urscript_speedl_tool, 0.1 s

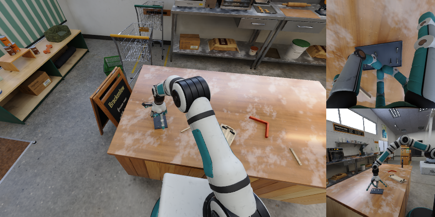R -34 841 601, -5 100 -1, 81 4 59, 6, tips 0 -10 127, 109 -35 132, 7 9 129, -7 9 128, -109 -36 132. Base. Camera 900, 0 78 62, 100 0 0

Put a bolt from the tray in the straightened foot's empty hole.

speedl(in_tool([0.004, 0.027, 0.004, -0.05, -0.04, -1.68]), a=5)
rq_move(228)
set_thumb([0.000, 0.000, 0.000])
set_index([0.000, 0.000, 0.000])
set_middle([0.000, 0.000, 0.000])
set_ring([0.000, 0.000, 0.000])
set_little([0.000, 0.000, 0.000])
set_base([0.000, 0.000, 0.00])
